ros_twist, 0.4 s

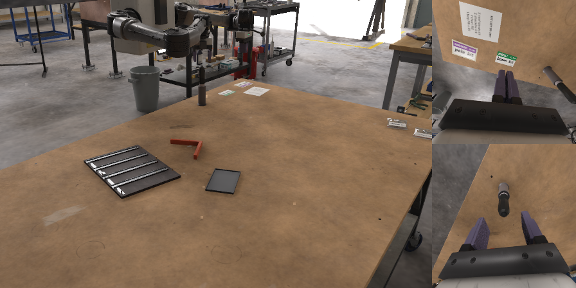R 331 23 244, -1 3 -100, 77 64 1, 62. L 430 290 249, 0 0 -100, 0 -100 0, 2. Base. Camera 1353 -1649 705, -44 79 -43, 87 49 2

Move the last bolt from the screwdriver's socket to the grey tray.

right_twist: {linear: {x: -0.001, y: 0.001, z: 0.002}, angular: {x: -0.03, y: -0.03, z: 0.00}}
right_gripper: {position: 0.062}
left_twist: {linear: {x: 0.000, y: 0.000, z: 0.000}, angular: {x: 0.00, y: 0.00, z: 0.00}}
left_gripper: {position: 0.000}
cmd_vel: {linear: {x: 0.000, y: 0.000}, angular: {z: 0.000}}
